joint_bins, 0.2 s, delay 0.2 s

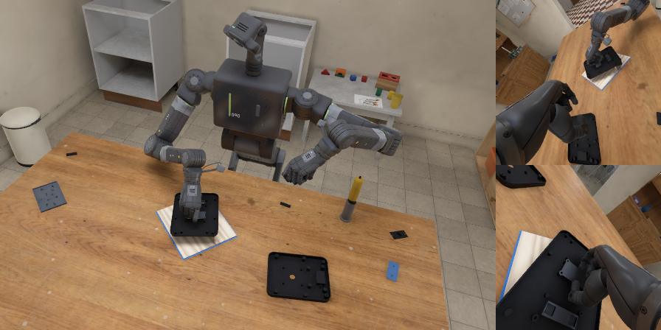R joints 34 24 -44 118 19 -89 32, 448 -75 62, 3 -5 -100, 94 34 1, 14, tips 18 26 107, 18 66 108, 6 44 66, -10 42 58, -21 41 53. L joints 73 76 -46 118 108 -78 -16, 381 269 292, 0 0 -100, -50 87 0, 13, tips 18 -27 106, 17 -67 108, 7 -44 74, -10 -40 66, -21 -39 60. Torso joints 266. Base. Camera 1321 307 1126, -75 -17 -65, -28 96 7

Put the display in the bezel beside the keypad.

127 128 128 128 127 129 128 0 128 128 128 128 128 128 128 128 128 128 128 128 128 128 128 128 128 128 128 128 128 128 34 128 128 128 128 128 128 128 128 128 128 128 128 128 128 128 128 128 128 128
